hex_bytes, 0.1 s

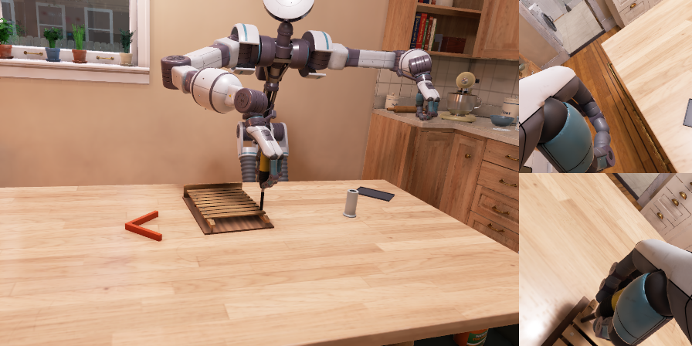R 45 395 1245, -11 99 7, 58 13 -80, 21, tips 21 39 153, 33 79 154, 9 81 154. L 718 234 1730, 0 100 0, -29 0 96, 0, tips 24 -50 133, 28 -64 135, 9 -54 88. Base. Camera 539, 2 29 96, 100 -8 0

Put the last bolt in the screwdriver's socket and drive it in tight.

800800800800800800F35800800800800800800800800800800800800800800800FFF800800800800800800800800800800800800
